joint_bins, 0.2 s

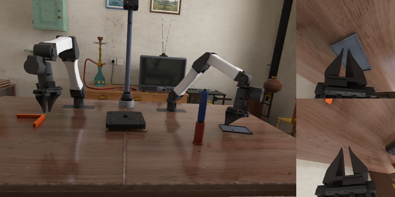R joints -7 28 73 68 78 -48, 471 -343 103, 21 19 -96, -68 74 0, 18. L joints -43 36 77 66 78 -6, 360 538 31, 14 -15 -98, -59 78 -20, 13. Camera 1360 -9 386, -97 11 -23, 10 99 7

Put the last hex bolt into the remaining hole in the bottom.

128 128 128 128 128 128 62 125 129 128 128 128 170 45
